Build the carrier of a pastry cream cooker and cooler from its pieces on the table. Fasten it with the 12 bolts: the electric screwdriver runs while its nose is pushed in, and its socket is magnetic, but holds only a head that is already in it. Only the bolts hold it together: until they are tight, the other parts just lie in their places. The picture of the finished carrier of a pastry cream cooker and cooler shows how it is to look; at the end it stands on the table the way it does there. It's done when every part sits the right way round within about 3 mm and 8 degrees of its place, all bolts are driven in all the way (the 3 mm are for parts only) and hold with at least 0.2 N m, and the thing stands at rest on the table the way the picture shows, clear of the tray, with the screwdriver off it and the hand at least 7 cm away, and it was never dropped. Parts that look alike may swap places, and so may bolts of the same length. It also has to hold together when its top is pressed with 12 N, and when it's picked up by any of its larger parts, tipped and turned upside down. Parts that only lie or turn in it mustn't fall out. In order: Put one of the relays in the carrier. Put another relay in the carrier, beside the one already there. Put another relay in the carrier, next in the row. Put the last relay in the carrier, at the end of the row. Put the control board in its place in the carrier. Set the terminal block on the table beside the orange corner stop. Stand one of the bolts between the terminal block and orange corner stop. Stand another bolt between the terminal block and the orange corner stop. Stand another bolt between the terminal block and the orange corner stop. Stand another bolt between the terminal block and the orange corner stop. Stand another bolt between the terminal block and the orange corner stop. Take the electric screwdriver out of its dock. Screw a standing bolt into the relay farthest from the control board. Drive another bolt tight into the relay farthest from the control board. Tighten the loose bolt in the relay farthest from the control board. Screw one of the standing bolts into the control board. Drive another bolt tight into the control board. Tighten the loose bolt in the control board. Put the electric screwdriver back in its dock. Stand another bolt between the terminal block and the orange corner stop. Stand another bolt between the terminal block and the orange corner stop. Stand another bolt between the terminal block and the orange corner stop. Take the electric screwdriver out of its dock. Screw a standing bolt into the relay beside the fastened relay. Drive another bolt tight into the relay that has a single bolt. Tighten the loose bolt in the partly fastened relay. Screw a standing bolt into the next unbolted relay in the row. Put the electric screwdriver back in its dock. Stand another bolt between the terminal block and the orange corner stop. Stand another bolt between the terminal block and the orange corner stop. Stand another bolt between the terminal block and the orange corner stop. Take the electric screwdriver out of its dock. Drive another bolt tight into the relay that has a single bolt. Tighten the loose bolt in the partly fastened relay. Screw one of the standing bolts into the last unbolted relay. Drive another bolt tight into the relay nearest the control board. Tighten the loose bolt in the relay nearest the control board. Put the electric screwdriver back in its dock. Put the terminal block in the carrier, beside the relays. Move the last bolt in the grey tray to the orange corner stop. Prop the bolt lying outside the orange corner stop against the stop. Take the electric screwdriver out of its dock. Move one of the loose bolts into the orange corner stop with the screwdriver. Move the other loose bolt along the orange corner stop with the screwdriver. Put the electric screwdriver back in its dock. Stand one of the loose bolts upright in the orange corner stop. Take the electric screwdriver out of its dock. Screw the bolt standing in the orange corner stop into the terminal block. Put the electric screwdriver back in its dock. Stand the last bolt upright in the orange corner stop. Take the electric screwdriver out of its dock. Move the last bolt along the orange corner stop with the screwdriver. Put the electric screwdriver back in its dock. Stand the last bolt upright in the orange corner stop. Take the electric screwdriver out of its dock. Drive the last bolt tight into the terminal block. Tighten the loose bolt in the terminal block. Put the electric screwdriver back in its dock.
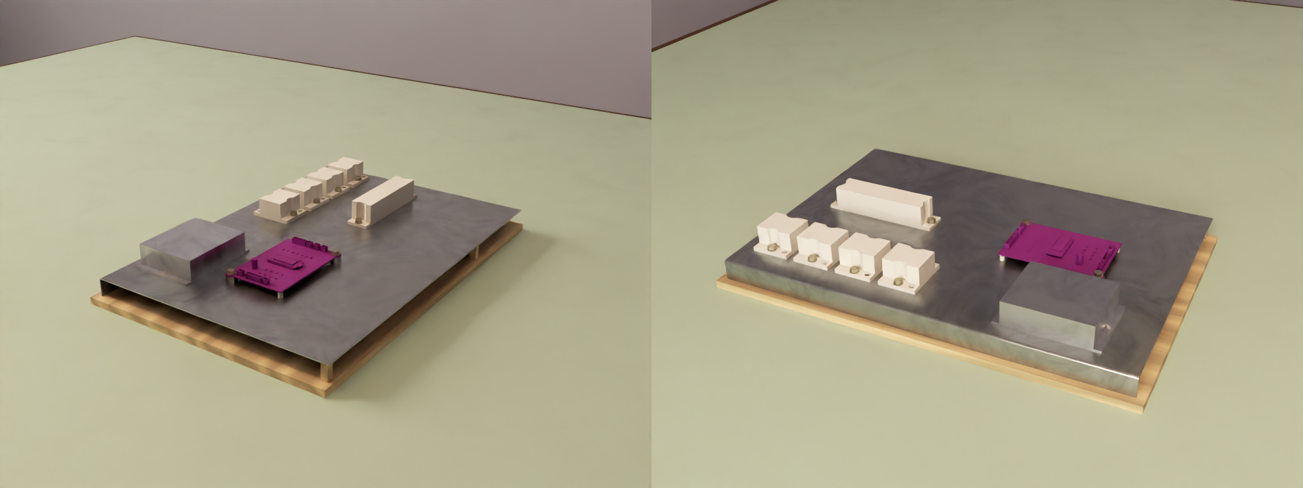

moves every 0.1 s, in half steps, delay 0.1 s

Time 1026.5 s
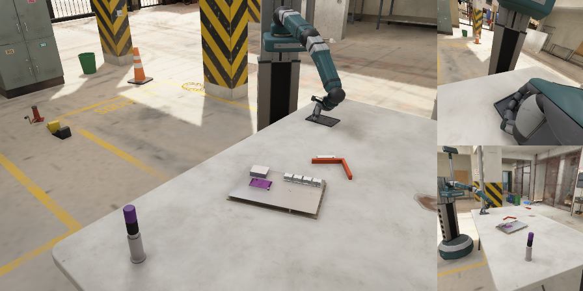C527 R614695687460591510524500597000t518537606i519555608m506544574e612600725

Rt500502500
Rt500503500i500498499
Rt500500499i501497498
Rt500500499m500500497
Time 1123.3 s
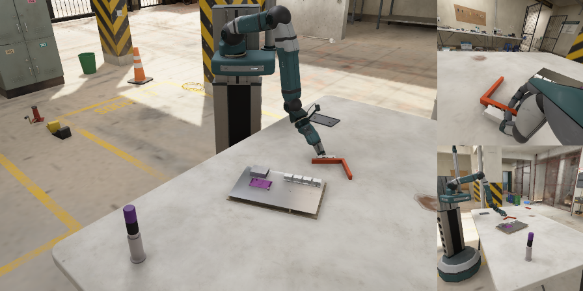C527 R604687585552585499496500400000t518536607i519558608m506544574e560560638

R517518483i500495500
R509516491500500500500t500499500i500495500
R503512496t500497500
R500506500t501503498i501496498m500500499
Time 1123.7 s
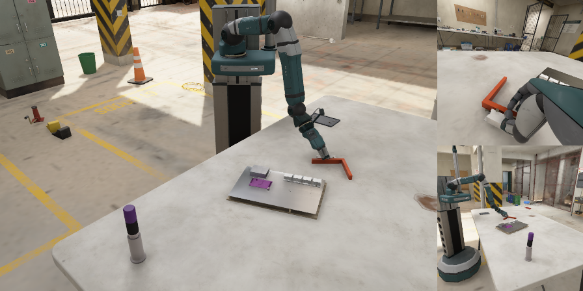C527 R607690582552585499497501400000t518536607i519553608m506543574e561564637

Rt501510494i502491494m500500497
Rt502517490i503486490
Rt502517490i503486490m500500497
Rm500500497
Ri503486491m500500497
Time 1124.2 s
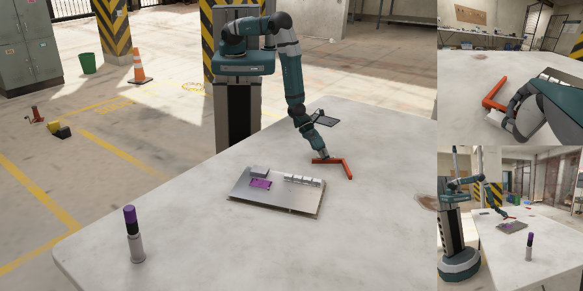C527 R607690582553585499497501400000t518540605i520550606m506544569e561564637

Rt502516490i503485490m500500497
Rm500500497
Rt502517489m500500497
Rm500500497
Rm500500497
Rt503518489
Rm500501498
hold
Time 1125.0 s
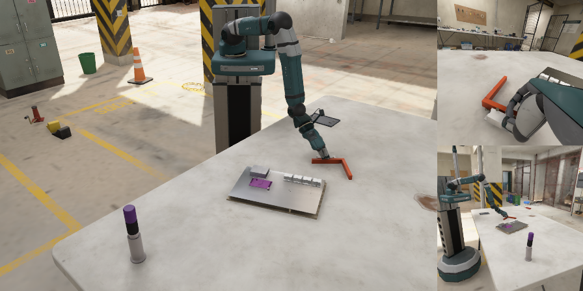C527 R607690582553585499497501400000t518541606i520550607m506545563e561564637

Rt503518488m500501499
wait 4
R498500501
hold
R496500500
R494500501
hold
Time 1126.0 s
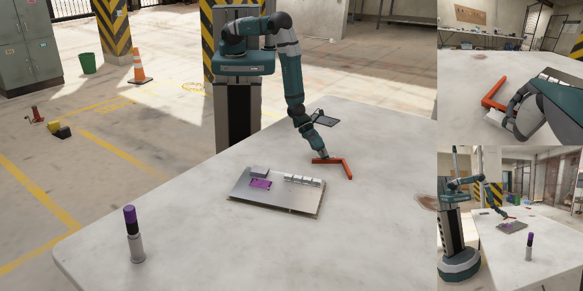C527 R606690583552585499496500400000t518541606i520550607m506545563e560564637

R501502502
hold
hold
hold
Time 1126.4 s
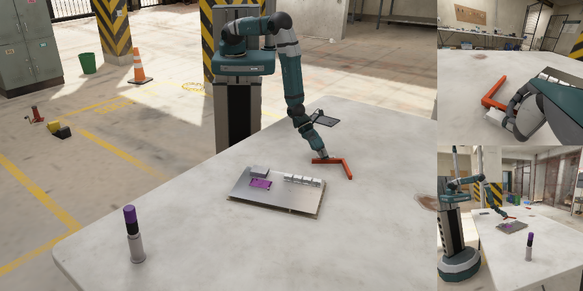C527 R606691583552585499497500400000t518541606i520550607m506545563e561565637

hold
hold
hold
hold
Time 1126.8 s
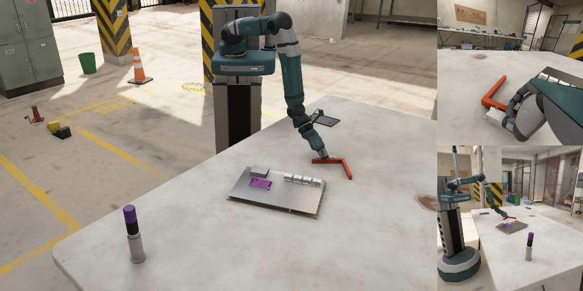C527 R606691583552585499497500400000t518541606i520550607m506545563e561565637

hold
R496492502
R492480502500502500500
R482476504
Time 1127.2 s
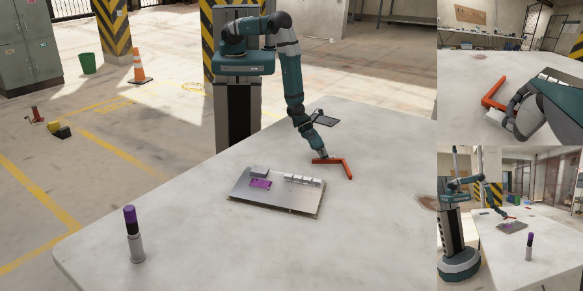C527 R606690583552585499496501400000t518541606i520550607m506545563e560564637

R472478506500504500500
R474486506
R488494503500502500500
hold
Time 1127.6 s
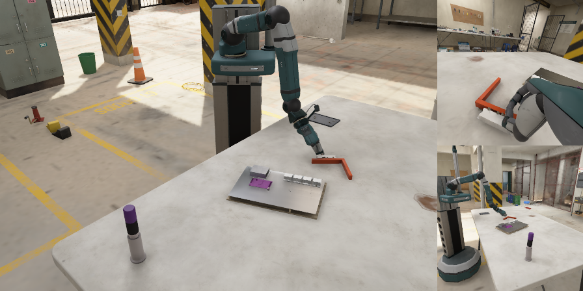C527 R601686584553585497494500400000t518541606i520550607m506545563e558559638

hold
hold
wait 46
R512502497500498500500
R525504493
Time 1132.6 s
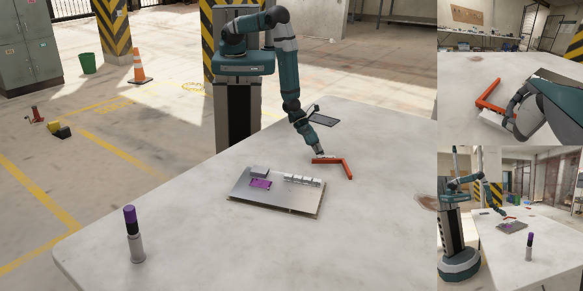C527 R601686584553585497494500400000t518541606i520550607m506545563e558559638

R528512494500496500500
R522518496
R513518499
R504516500500500500500
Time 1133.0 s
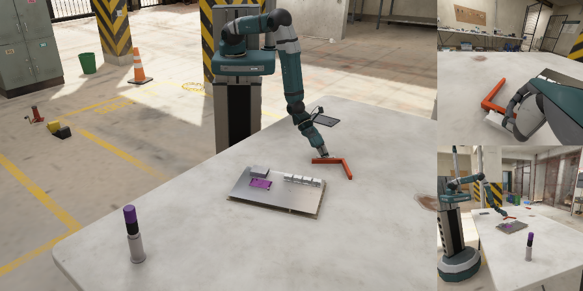C527 R607688583553585499497501400000t518541606i520550607m506545563e561563638

R500508500
hold
hold
R500500500
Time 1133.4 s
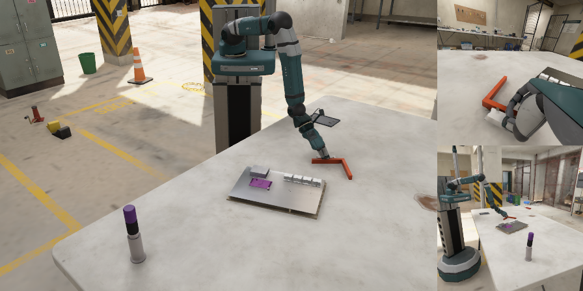C527 R607690583553585499497501400000t518541606i520550607m506545563e561564637

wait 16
R498500501
R496500500
R496502500
R496502500
R493502499500502500500
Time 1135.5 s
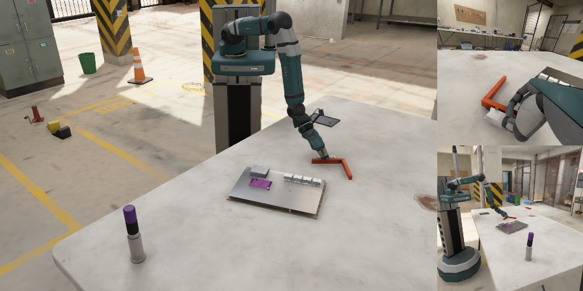C527 R606690583553585499496501400000t518541606i520550607m506545563e560564637

R493500499
R496500500
hold
hold
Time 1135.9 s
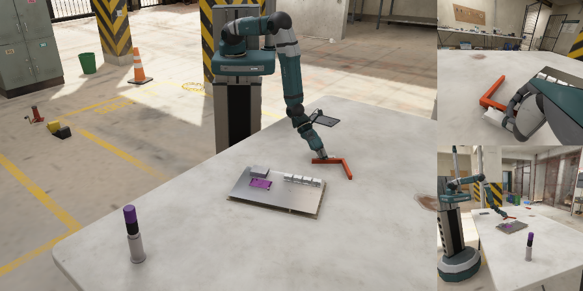C527 R605691583553585498496501400000t518541606i520550607m506545563e560564637

hold
hold
R500500500
hold
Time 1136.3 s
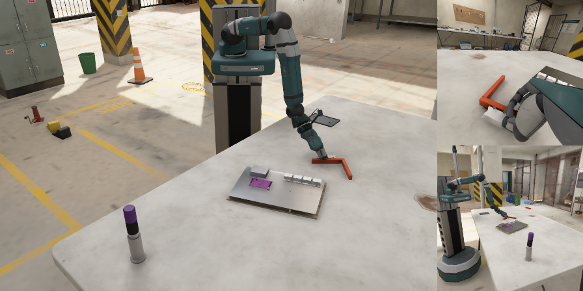C527 R605691583553585498496501400000t518541606i520550607m506545563e560564637

hold
hold
hold
R496492500
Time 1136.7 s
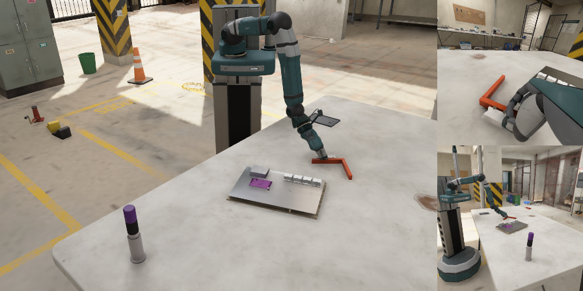C527 R605691583553585498496501400000t518541606i520550607m506545563e560564637

R490480502500502500500
R480474505
R469476506500504500500
R478486504
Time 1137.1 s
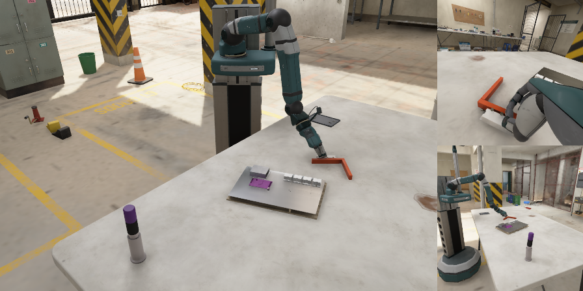C527 R602687583553585497494500400000t518541606i520550607m506545563e558559637

R492494502
hold
R500500500
hold
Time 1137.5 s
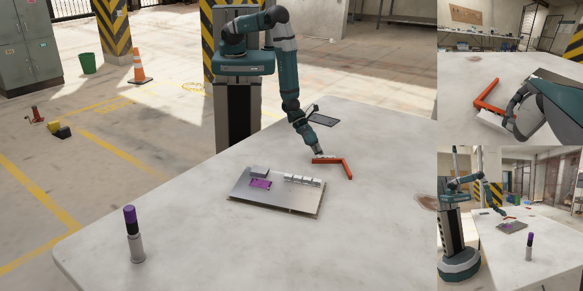C527 R600685584552585497493501400000t518541606i520550607m506545563e557558637

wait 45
R500500500501498502500t502517489
R504504498501490511500t502510493i502492494m500500502
R508508498500482518500t500499499i499504499m500497506
R510512498499480521500t500492501i499511500m500500507
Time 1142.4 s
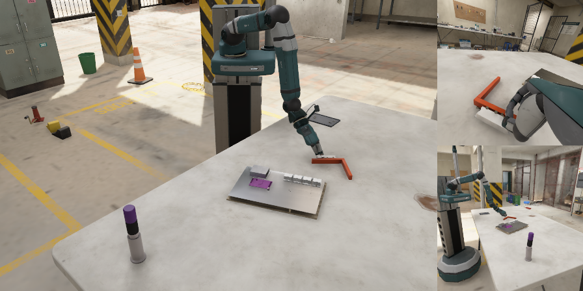C527 R600686583548588499498500400000t518541606i519550607m506545564e557558637

R507514497498482519500m500499506
R504516498499488512500t500493501i499507501
R500516500m500500502
Rm500500502
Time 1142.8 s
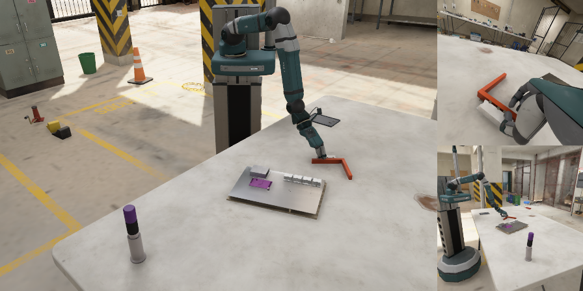C527 R601690583538593503509500400004t517533607i518561607m506543571e558560637

R500502500500500500500m500500502
Rm500500502
Rm500500502
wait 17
R500504500
R502506499
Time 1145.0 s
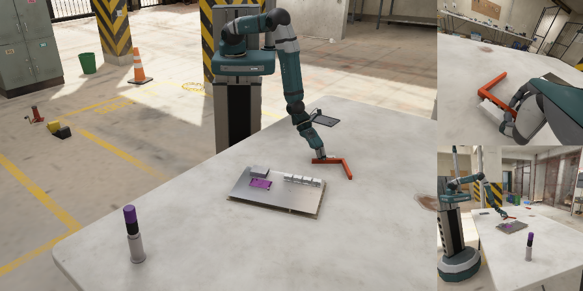C527 R601690583538593503509500400005t518532607i518561608m506543574e559561637

hold
hold
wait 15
R501502502
R501504502
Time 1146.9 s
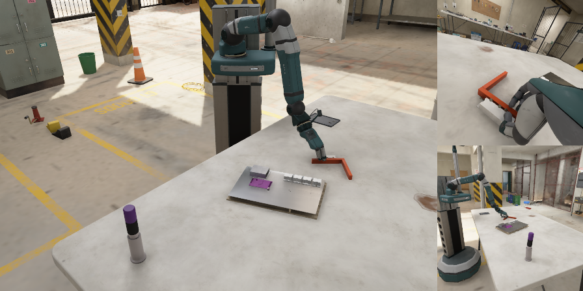C527 R602691583538593503509500400005t518532607i518561608m506543574e559562637

hold
R498502501
hold
hold
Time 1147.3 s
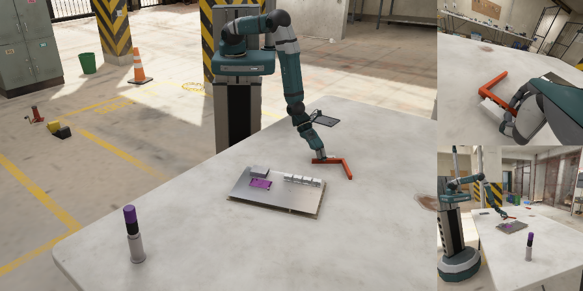C527 R602692583538593503509500400005t518532607i518561607m506543574e559562637

hold
Ri500501501
Rt500501500
hold
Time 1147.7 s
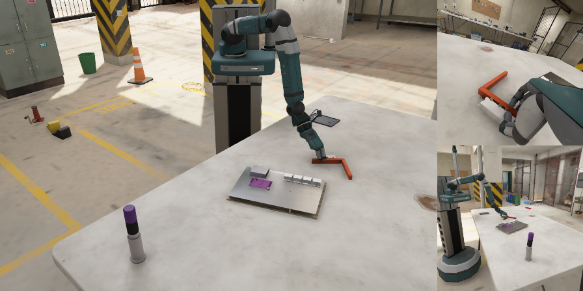C527 R602692583538593503509500400005t518533606i518561607m506543574e559562637

hold
Ri499501501
hold
Rt500499500
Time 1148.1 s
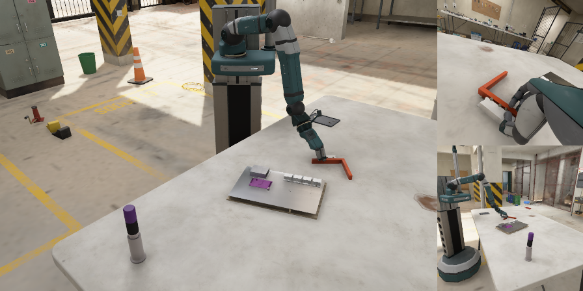C527 R602692583538593503509500400004t518533606i518561608m506543574e559562637

hold
hold
hold
hold
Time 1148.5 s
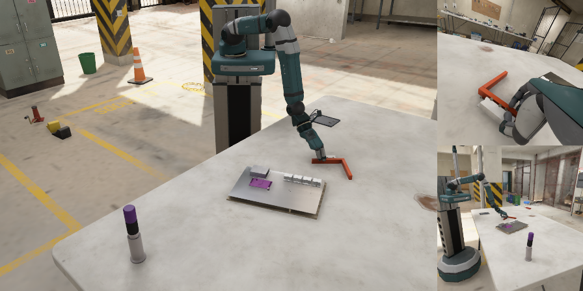C527 R602692583538593503509500400005t518533606i518561608m506543574e559562637

hold
Rt500501500
Rt500502499i500498499m500500499
Rm500500498
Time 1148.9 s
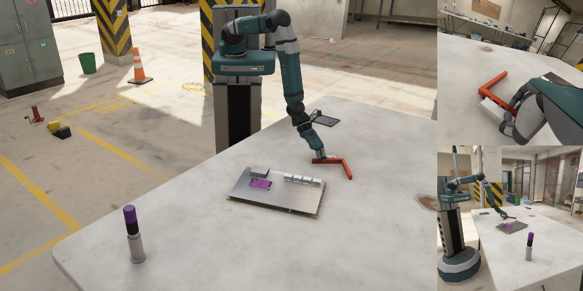C527 R602692583538593503509500400004t518533606i518561608m506543574e559562637

Rm500500497
R502500499m500500497
hold
hold
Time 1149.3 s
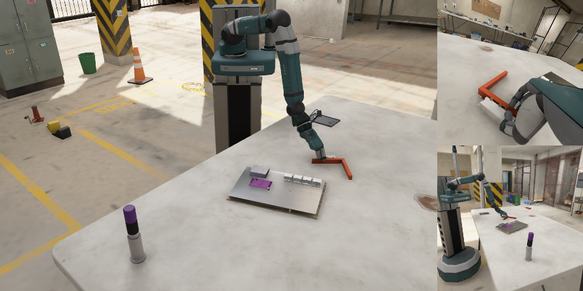C527 R602692583538593503509500400002t518535606i518559607m507543571e559562637

Rm500500499
hold
Rt500501500
hold
hold
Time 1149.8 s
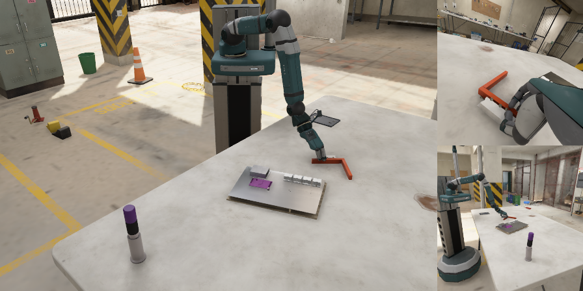C527 R602692583538593503509500400001t518535605i518559607m507543570e559562637

hold
Ri500499500
hold
hold
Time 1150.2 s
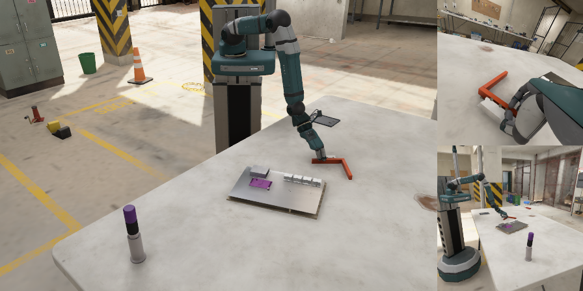C527 R602692583538593503509500400000t518535606i518559607m507543569e559562637

hold
hold
hold
hold
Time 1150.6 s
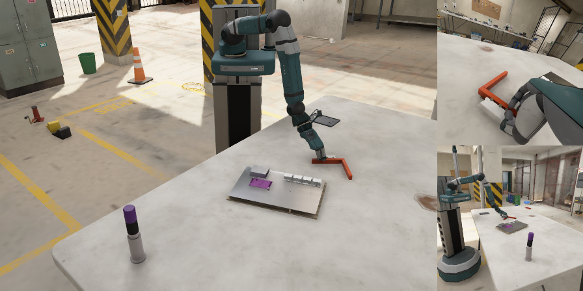C527 R602692583538593503509500400000t518536606i518558607m507543569e559562637

hold
hold
hold
hold
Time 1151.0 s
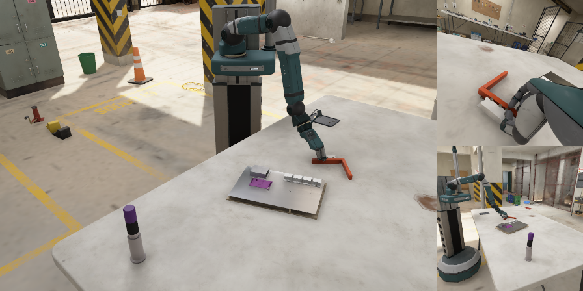C527 R602692583538593503509500400000t518536606i518558607m507543569e559562637

hold
hold
hold
hold
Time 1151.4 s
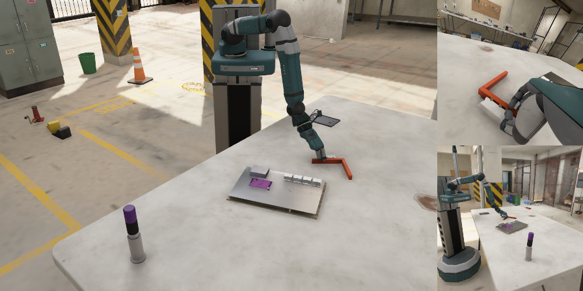C527 R602692583538593503509500400000t518536606i518558607m507543569e559562637

hold
hold
hold
hold
hold
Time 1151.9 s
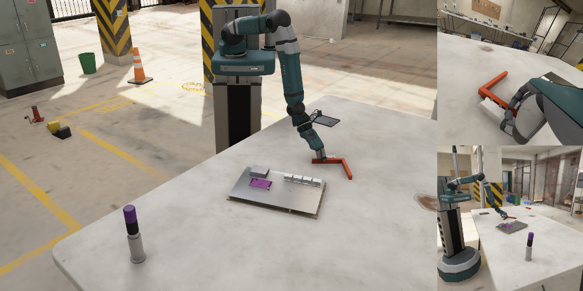C527 R602692583538593503509500400000t518536606i518558607m507543569e559562637

hold
hold
hold
hold
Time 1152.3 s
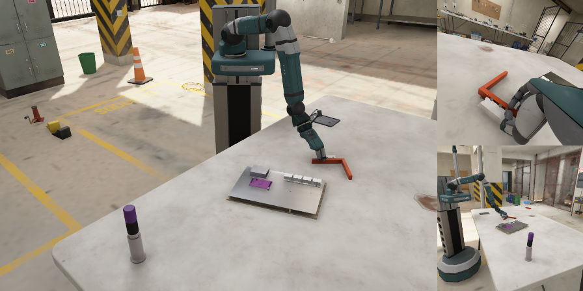C527 R602692583538593503509500400000t518536606i518558607m507543569e559562637

hold
hold
hold
hold
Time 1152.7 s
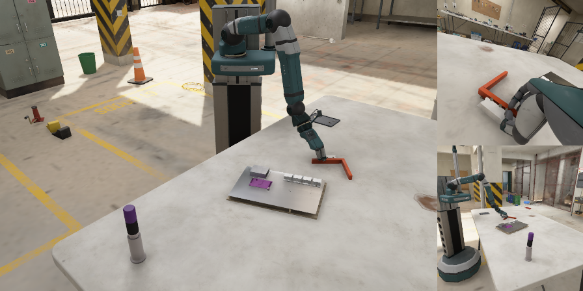C527 R602692583538593503509500400000t518536606i518558607m507543569e559562637

hold
hold
hold
hold
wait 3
